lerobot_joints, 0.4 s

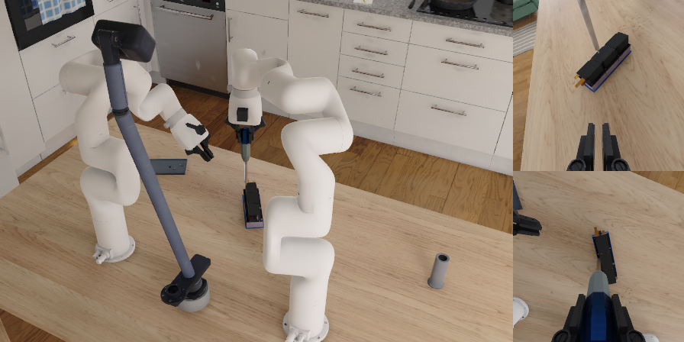R joints 21 13 28 91 -6 78 31, 436 54 297, -1 0 -100, 32 -95 0, 29. L joints -4 3 -2 134 52 62 -151, 470 230 145, -1 -70 -71, -94 25 -24, 8. Camera -847 -647 1240, 71 37 -60, 46 -89 0
{"right_j1.pos": 21.2, "right_j2.pos": 13.0, "right_j3.pos": 27.8, "right_j4.pos": 91.0, "right_j5.pos": -5.8, "right_j6.pos": 77.6, "right_j7.pos": 30.8, "right_grip.pos": 32, "left_j1.pos": -4.0, "left_j2.pos": 3.4, "left_j3.pos": -2.4, "left_j4.pos": 134.4, "left_j5.pos": 52.2, "left_j6.pos": 62.2, "left_j7.pos": -150.9, "left_grip.pos": 9}

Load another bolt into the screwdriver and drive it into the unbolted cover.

{"right_j1.pos": 20.5, "right_j2.pos": 12.4, "right_j3.pos": 23.2, "right_j4.pos": 95.4, "right_j5.pos": -4.6, "right_j6.pos": 73.2, "right_j7.pos": 55.5, "right_grip.pos": 0, "left_j1.pos": -3.7, "left_j2.pos": 5.1, "left_j3.pos": -3.3, "left_j4.pos": 129.0, "left_j5.pos": 34.2, "left_j6.pos": 51.0, "left_j7.pos": -156.3, "left_grip.pos": 10}
